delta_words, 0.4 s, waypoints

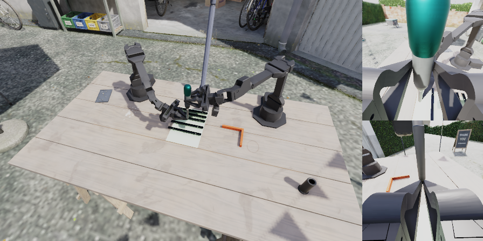R 2 724 687, 85 28 -45, -46 -1 -89, 2. L 10 588 683, -96 25 16, 17 0 99, 29. Camera 1683, -2 73 68, 100 3 0

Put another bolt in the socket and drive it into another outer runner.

R up 1 away 1 ccw 1 close 2 L up 1 away 2 cw 1 close 10
